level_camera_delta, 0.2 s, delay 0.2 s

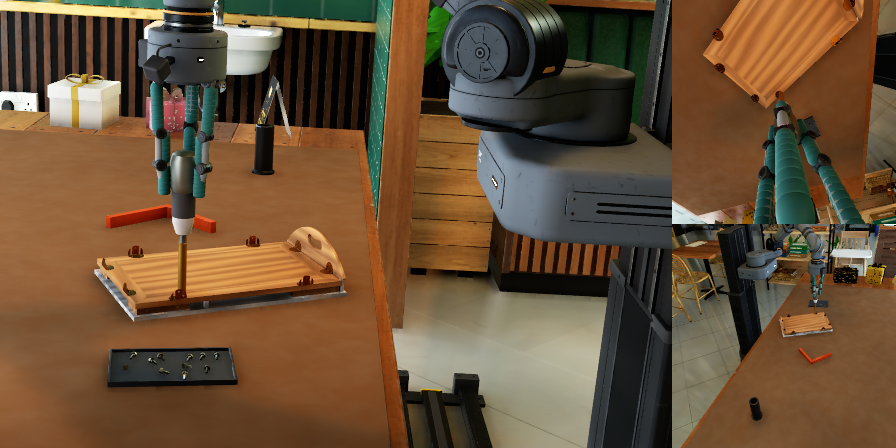R -179 346 1346, -1 100 -1, 90 1 44, 37. Base. Camera 528, 2 28 96, 100 -6 0

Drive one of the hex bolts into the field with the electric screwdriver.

R501504499500500500483
